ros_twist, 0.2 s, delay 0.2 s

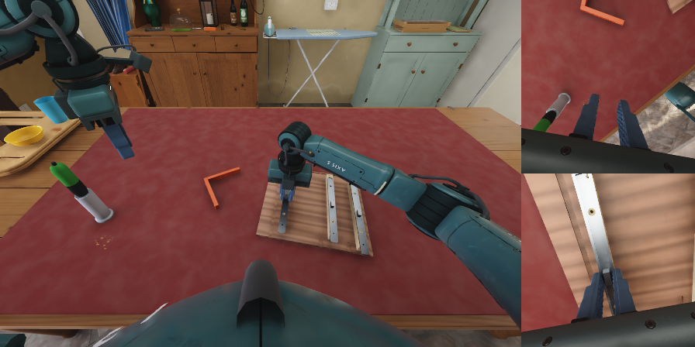R 493 -77 48, 0 0 -100, -19 -98 0, 14. L 420 260 288, 0 0 -100, -86 -51 0, 26. Base. Head 0 45. Camera 111 0 524, 71 0 -71, 0 -100 0

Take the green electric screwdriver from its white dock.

right_twist: {linear: {x: -0.010, y: -0.027, z: 0.102}, angular: {x: 0.00, y: 0.00, z: 0.00}}
right_gripper: {position: 0.014}
left_twist: {linear: {x: 0.019, y: 0.126, z: -0.015}, angular: {x: 0.00, y: 0.00, z: 0.24}}
left_gripper: {position: 0.049}
cmd_vel: {linear: {x: 0.000, y: 0.000}, angular: {z: 0.00}}
head: {pan: 0.00, tilt: 0.00}
